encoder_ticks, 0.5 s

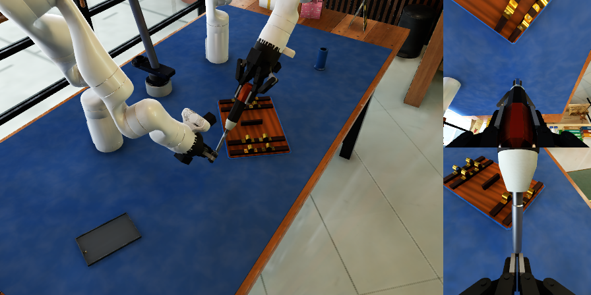R joints -46 40 -35 124 -37 30 128, 435 -266 864, 16 61 -77, 97 -24 1, 2. L joints 38 36 10 77 -46 64 90, 467 -136 1011, -15 -57 -81, 98 -20 -4, 30. Camera 875 -877 1617, -40 60 -70, 83 55 0
1522,2501,1649,3455,1622,2387,3501,2,2483,2462,2163,2926,1524,2778,3070,30

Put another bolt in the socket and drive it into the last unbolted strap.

1520,2502,1646,3455,1620,2388,3503,0,2527,2462,2234,2932,1481,2798,2758,0
